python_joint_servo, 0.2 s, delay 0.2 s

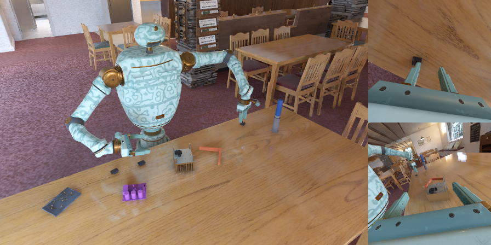R joints 12 51 -12 103 151 -76 -55, 427 -210 196, 16 98 -15, 98 -18 -11, 110. L joints 51 91 -74 104 102 -71 55, 338 515 66, 0 0 -100, 35 -94 0, 45. Torso joints 313. Base. Camera 1410 -540 930, -74 42 -52, 50 86 -2
right.servo_j([0.205, 0.883, -0.210, 1.794, 2.635, -1.321, -0.966])
right.gripper.move(0.110)
left.servo_j([0.891, 1.587, -1.285, 1.823, 1.784, -1.233, 0.965])
left.gripper.move(0.045)
torso.move(0.313)
base.move(0.000, 0.000, 0.000)

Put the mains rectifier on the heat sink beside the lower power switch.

right.servo_j([0.203, 0.883, -0.210, 1.794, 2.635, -1.319, -0.967])
left.servo_j([0.867, 1.606, -1.294, 1.705, 1.838, -1.179, 0.846])
